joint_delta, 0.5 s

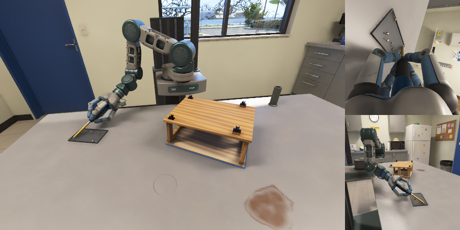R joints -11 124 59 119 -60 -23 -31, 319 -437 61, 57 -69 -44, -34 -69 64, 19, tips 0 -19 155, 19 0 155, 0 19 155, -19 0 155. Torso joints 570. Base. Camera 1024 -125 448, -86 10 -51, 14 99 -4

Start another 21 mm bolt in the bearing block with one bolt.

R497505489509499503500485t500521488i468500478m500467477r533500477 B500500500
